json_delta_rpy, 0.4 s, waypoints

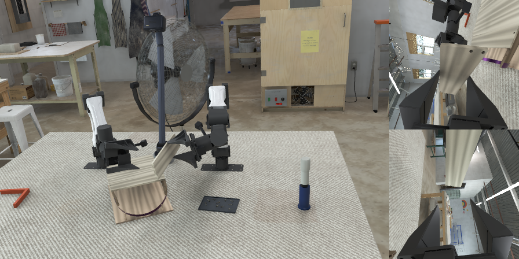R 468 46 249, 71 70 6, -15 6 99, 69. L 438 180 275, 25 -94 -25, -10 23 -97, 61. Camera 1657 535 852, -91 -20 -37, -18 98 -8

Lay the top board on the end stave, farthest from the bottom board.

{"right": {"position": {"x": -40.1, "y": 66.9, "z": 15.9}, "rotation": {"roll": 18.0, "pitch": 10.9, "yaw": 13.9}}, "left": {"rotation": {"roll": 0.1, "pitch": 0.1, "yaw": 0.1}, "grip": 0.77}}
